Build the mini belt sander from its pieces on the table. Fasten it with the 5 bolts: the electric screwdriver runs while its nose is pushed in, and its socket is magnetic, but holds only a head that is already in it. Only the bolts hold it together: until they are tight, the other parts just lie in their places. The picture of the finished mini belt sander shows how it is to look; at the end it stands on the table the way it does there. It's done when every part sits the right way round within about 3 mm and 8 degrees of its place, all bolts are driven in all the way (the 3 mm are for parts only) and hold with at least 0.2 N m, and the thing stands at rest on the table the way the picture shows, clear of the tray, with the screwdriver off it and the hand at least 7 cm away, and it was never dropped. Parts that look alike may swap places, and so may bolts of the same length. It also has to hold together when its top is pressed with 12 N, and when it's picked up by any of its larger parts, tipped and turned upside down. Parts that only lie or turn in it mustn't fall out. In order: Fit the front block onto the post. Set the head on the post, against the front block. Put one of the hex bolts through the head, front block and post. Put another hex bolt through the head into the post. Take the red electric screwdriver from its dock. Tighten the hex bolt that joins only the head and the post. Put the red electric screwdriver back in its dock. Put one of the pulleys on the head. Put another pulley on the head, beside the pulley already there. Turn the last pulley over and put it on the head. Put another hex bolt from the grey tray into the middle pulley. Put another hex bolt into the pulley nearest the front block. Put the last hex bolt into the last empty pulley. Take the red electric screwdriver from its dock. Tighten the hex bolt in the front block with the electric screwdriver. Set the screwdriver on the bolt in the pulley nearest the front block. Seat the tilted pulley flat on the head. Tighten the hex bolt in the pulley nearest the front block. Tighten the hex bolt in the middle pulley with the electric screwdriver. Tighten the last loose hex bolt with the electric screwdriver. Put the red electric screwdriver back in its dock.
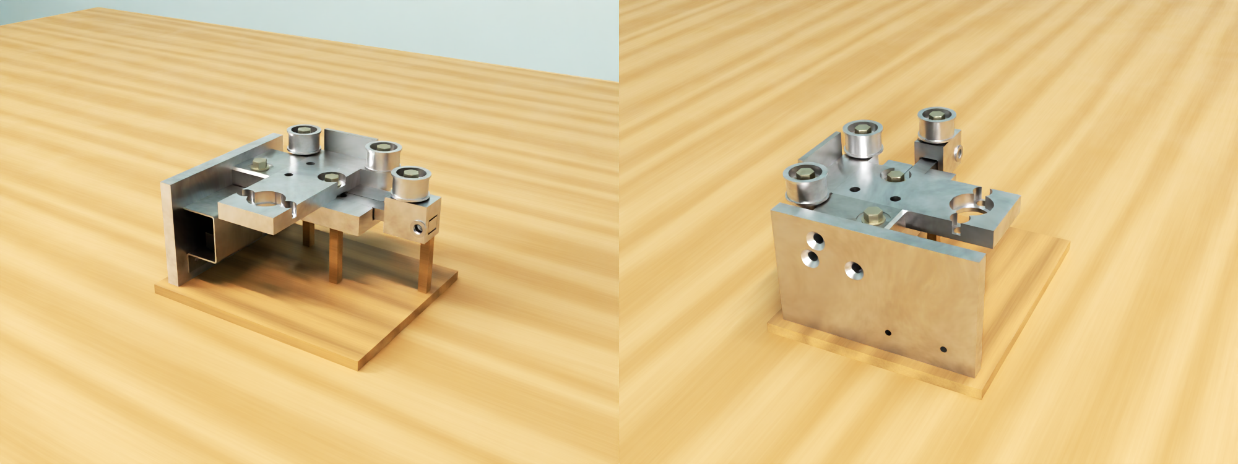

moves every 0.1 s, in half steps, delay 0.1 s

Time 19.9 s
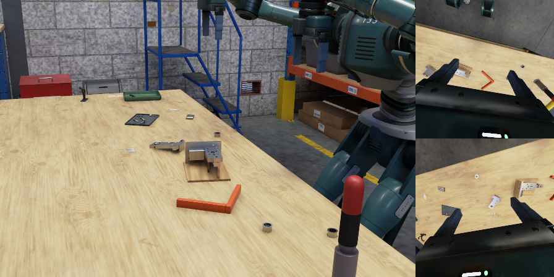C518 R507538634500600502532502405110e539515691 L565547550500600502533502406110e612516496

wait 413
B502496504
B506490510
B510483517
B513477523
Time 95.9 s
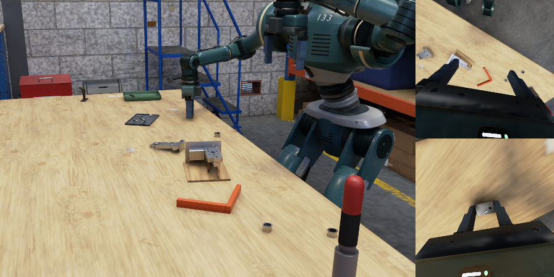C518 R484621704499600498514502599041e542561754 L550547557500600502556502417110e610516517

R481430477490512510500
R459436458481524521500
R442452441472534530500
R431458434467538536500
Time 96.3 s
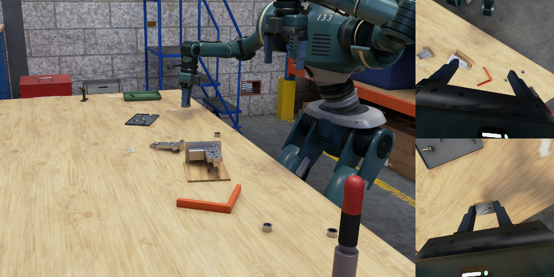C518 R476608696484598487528517594041e542564753 L551547557500600502556502417110e610516517

R429458433467536536500
R430452432464534536500
R432446428461532538500
R436440426458526541500
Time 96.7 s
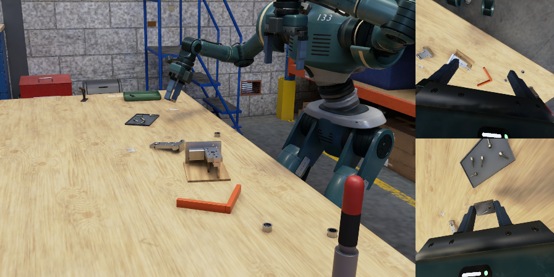C518 R463600685458587474541544580041e540568750 L550547557500600502556502417110e610516517

R439434423456520542500
R443430423456514542500
R445426421458508544500e498562450
R455424422456502545500
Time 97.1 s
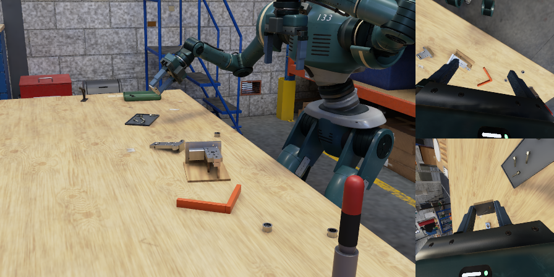C518 R450584668429556457530579553041e538580741 L550547557500600502556502417110e610516517

R466422426456494545500
R478422429459488545500
R486422431460482544500
R496426431463476544500
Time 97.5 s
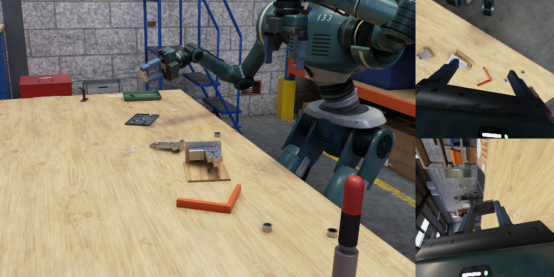C518 R445568653422517440499596528041e539590731 L550547557500600502556502417110e610516517

R503430433466470545500
R514434435469468545500
R524438438472464543500
R534444438476460542500
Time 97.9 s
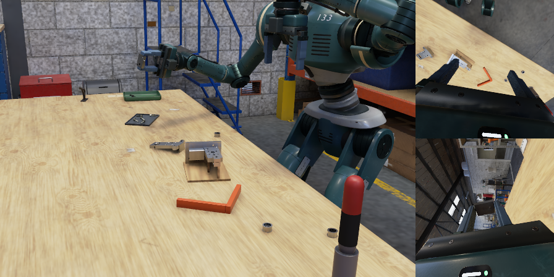C518 R446555641435482426469595505041e534587732 L550547557500600502556502417110e610516517

R540454443484458542500
R550462446489456543500
R559470449494456542500
R565480450498454541500
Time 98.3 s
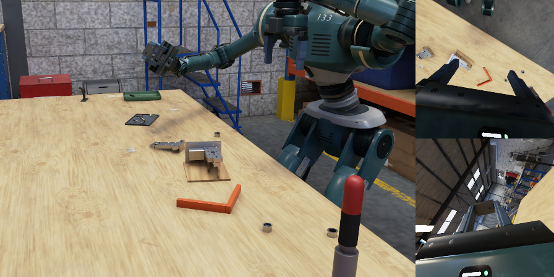C518 R455545629468458415445581481041e519568737 L550547557500600502556502417110e610516517

R569490449504452539500
R572498450510452540500
R574506448514454539500
R574516448518456539500
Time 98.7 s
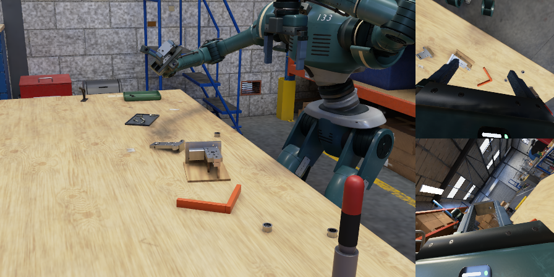C518 R472543616516460410433562460041e506562728 L550547557500600502556501417110e610516517

R572528450523460538500
R572538452528462539500
R568548455534466540500
R565554457538470539500
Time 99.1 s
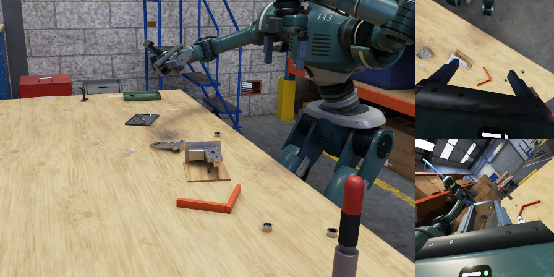C518 R485549607546482413430553453041e501559721 L550547557500600502556501417110e610516517

R562558459540474538500
R556560459543476538500
R548562460544480537500e470456445
R539562459546484538500
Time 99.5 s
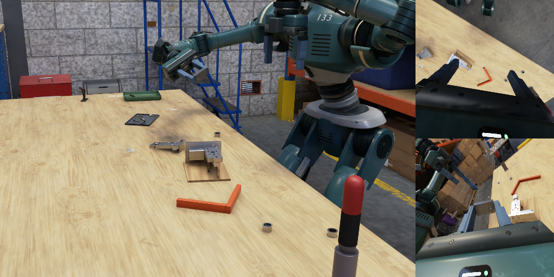C518 R499563596561527426424547455041e493551708 L550547557500600502556501417110e610515517

R531562458547488540500
R524562458547494540500
R516562461547498540500
R512560462547502540500
